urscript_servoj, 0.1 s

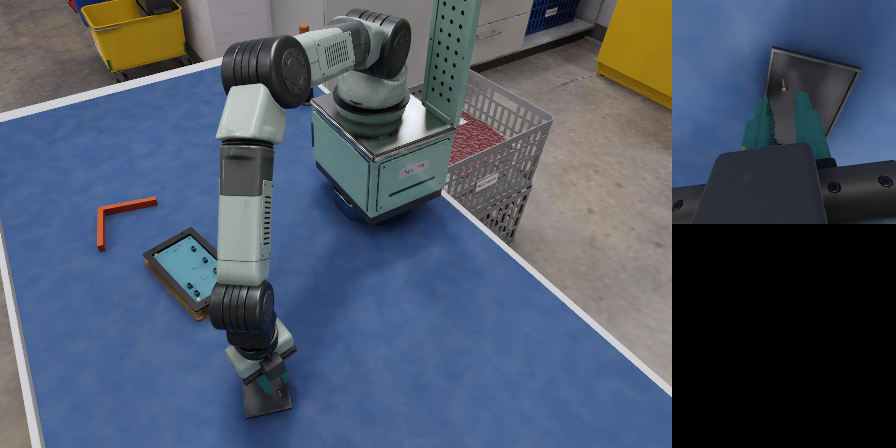R joints -28 69 19 73 -20 47 -45, 430 337 798, -12 -1 -99, 99 9 -12, 21. Camera 574 795 1602, -37 -62 -69, -86 51 0
servoj([-0.4940, 1.2064, 0.3317, 1.2745, -0.3415, 0.8148, -0.7794])
rq_move(198)

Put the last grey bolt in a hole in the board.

servoj([-0.4963, 1.2164, 0.3264, 1.2699, -0.3368, 0.8063, -0.7655])
rq_move(209)
